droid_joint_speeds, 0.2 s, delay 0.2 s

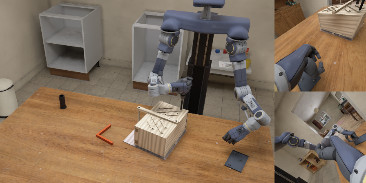R joints 36 21 -45 89 113 -101 11, 305 -21 352, -87 50 3, 50 86 12, 0, tips 35 64 103, 20 38 67, 5 37 67, -9 33 63, -22 31 61. L joints 44 28 -28 67 57 -93 -53, 459 243 87, -29 -30 -91, -71 71 -1, 3, tips 18 -34 107, 18 -60 108, 6 -43 74, -10 -40 66, -21 -39 60. Torso joints 652. Base. Camera 1864 80 1230, -81 -23 -53, -28 96 2

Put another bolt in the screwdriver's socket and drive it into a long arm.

[0.00, 0.00, 0.00, 0.00, 0.00, 0.00, 0.00, 1.00, 0.000, 0.000, 0.000, 0.000, 0.000, 0.000, 0.000, 0.000, 0.000, 0.000, 0.000, 0.000, 0.000, 0.000, 0.000, 0.00, 0.00, 0.00, 0.00, 0.00, 0.00, 0.00, 0.97, 0.000, 0.000, 0.000, 0.000, 0.000, 0.000, 0.000, 0.000, 0.000, 0.000, 0.000, 0.000, 0.000, 0.000, 0.000, 0.000, 0.000, 0.000, 0.00]
